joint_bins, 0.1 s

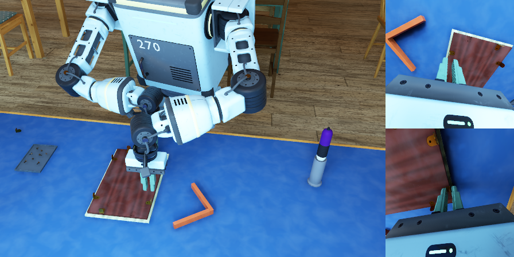R joints 76 4 -93 100 56 -91 -10, 308 65 35, -1 0 -100, -96 -29 1, 12. L joints 96 32 -94 84 80 -78 71, 533 177 91, 0 0 -100, 29 -96 0, 12. Torso joints 462. Base. Camera 1200 628 878, -74 -34 -59, -42 91 0

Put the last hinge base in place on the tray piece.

129 129 129 130 129 126 129 28 128 128 128 128 128 128 128 28 128 128 128 128
